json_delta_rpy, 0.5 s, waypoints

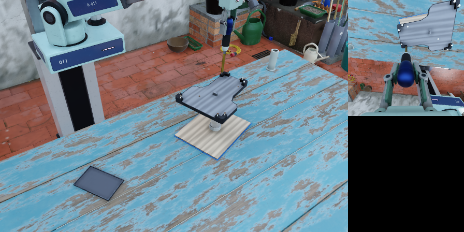R 571 442 398, -3 0 -100, 18 -98 -1, 34. Base. Camera 1347 -303 878, -64 42 -65, 55 83 0

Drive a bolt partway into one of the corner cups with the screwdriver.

{"arm": {"position": {"x": -1.8, "y": -0.2, "z": -1.1}, "grip": 0.00}}
